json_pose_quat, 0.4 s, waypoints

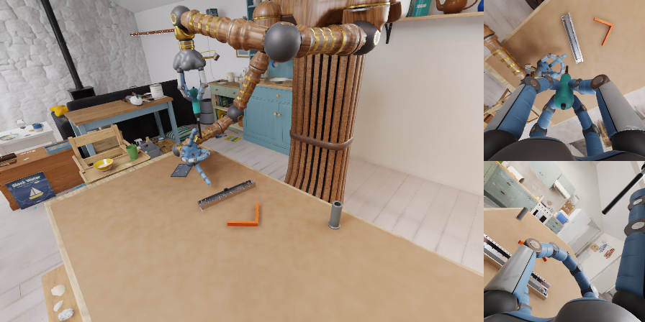R 610 -228 197, 8 98 17, 100 -8 0, 0, tips 0 -7 163, 140 0 162, 0 7 163, -141 0 162. L 605 -214 503, 0 0 -100, -19 98 0, 29, tips 0 24 178, 23 0 179, 0 -24 178, -26 0 177. Base. Camera 1161 658 737, -59 -65 -49, -71 70 -7
{"right": {"position": [0.610, -0.228, 0.197], "rotation": [0.519, -0.474, -0.435, -0.563], "gripper": 0.000, "thumb": [0.000, -0.007, 0.163], "index": [0.140, 0.000, 0.162], "middle": [0.000, 0.007, 0.163], "ring": [-0.141, 0.000, 0.162]}, "left": {"position": [0.605, -0.214, 0.503], "rotation": [0.000, 0.094, -0.996, 0.002], "gripper": 0.029, "thumb": [0.000, 0.024, 0.178], "index": [0.023, 0.000, 0.179], "middle": [0.000, -0.024, 0.178], "ring": [-0.026, 0.000, 0.177]}, "base": [0.000, 0.000, 0.000]}

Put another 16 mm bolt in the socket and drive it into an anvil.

{"right": {"position": [0.611, -0.215, 0.199], "rotation": [0.517, -0.474, -0.435, -0.564], "thumb": [0.000, -0.006, 0.162], "index": [0.140, 0.000, 0.163], "middle": [0.000, 0.006, 0.162], "ring": [-0.140, 0.000, 0.162]}, "left": {"position": [0.606, -0.214, 0.504], "rotation": [0.004, 0.099, -0.995, 0.002], "gripper": 0.013, "thumb": [0.002, -0.007, 0.158], "index": [-0.017, -0.001, 0.151], "middle": [-0.001, 0.021, 0.144], "ring": [0.017, -0.002, 0.147]}, "base": [0.000, 0.000, 0.001]}
